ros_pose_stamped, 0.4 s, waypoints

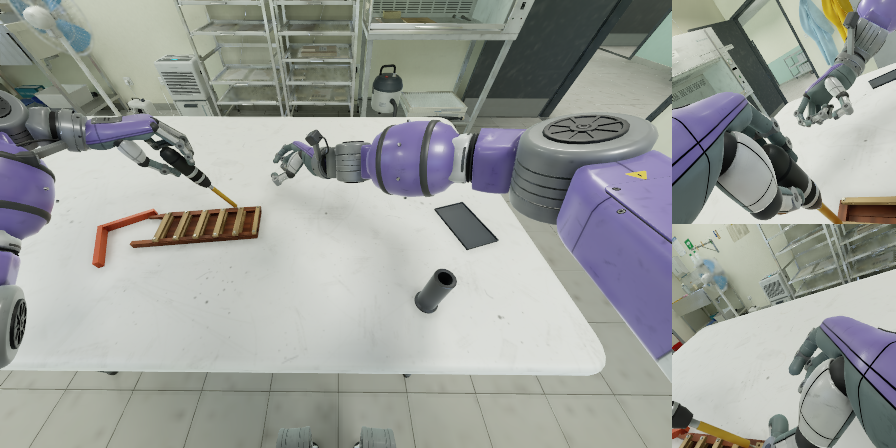R 630 154 904, -9 87 -49, 99 11 0, 28, tips 16 17 107, 16 77 107, 6 43 74, -10 40 66. L 583 324 956, 18 -41 -89, -53 72 -44, 22, tips 15 -25 124, 24 -63 125, 5 -61 126, -10 -43 56. Base. Head 0 50. Camera 183 0 1236, 64 0 -77, 0 -100 0
right_pose: {position: {x: 0.6300, y: 0.1544, z: 0.9045}, orientation: {x: -0.575, y: -0.642, z: -0.339, w: 0.376}}
right_gripper: {position: 0.0283}
right_thumb: {thumb_x: 0.0162, thumb_y: 0.0169, thumb_z: 0.1066}
right_index: {index_x: 0.0163, index_y: 0.0772, index_z: 0.1074}
right_middle: {middle_x: 0.0065, middle_y: 0.0432, middle_z: 0.0744}
right_ring: {ring_x: -0.0098, ring_y: 0.0405, ring_z: 0.0660}
left_pose: {position: {x: 0.5831, y: 0.3240, z: 0.9562}, orientation: {x: -0.293, y: 0.928, z: -0.230, w: 0.025}}
left_gripper: {position: 0.0216}
left_thumb: {thumb_x: 0.0152, thumb_y: -0.0252, thumb_z: 0.1242}
left_index: {index_x: 0.0242, index_y: -0.0626, index_z: 0.1250}
left_middle: {middle_x: 0.0048, middle_y: -0.0610, middle_z: 0.1258}
left_ring: {ring_x: -0.0098, ring_y: -0.0431, ring_z: 0.0556}
base: {forward: 0.0000, left: 0.0000, turn_left: 0.000}
head: {pan: 0.000, tilt: 0.873}

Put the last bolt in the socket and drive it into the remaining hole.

right_pose: {position: {x: 0.6298, y: 0.1541, z: 0.9049}, orientation: {x: -0.575, y: -0.642, z: -0.339, w: 0.376}}
right_gripper: {position: 0.0286}
right_thumb: {thumb_x: 0.0163, thumb_y: 0.0169, thumb_z: 0.1066}
right_index: {index_x: 0.0162, index_y: 0.0769, index_z: 0.1072}
right_middle: {middle_x: 0.0057, middle_y: 0.0432, middle_z: 0.0743}
right_ring: {ring_x: -0.0098, ring_y: 0.0398, ring_z: 0.0654}
left_pose: {position: {x: 0.5879, y: 0.3231, z: 0.9551}, orientation: {x: -0.293, y: 0.928, z: -0.231, w: 0.025}}
left_gripper: {position: 0.0068}
left_thumb: {thumb_x: 0.0159, thumb_y: -0.0463, thumb_z: 0.1182}
left_index: {index_x: 0.0229, index_y: -0.0542, index_z: 0.1222}
left_middle: {middle_x: 0.0054, middle_y: -0.0496, middle_z: 0.1204}
left_ring: {ring_x: -0.0098, ring_y: -0.0431, ring_z: 0.0557}
base: {forward: 0.0000, left: 0.0001, turn_left: 0.000}
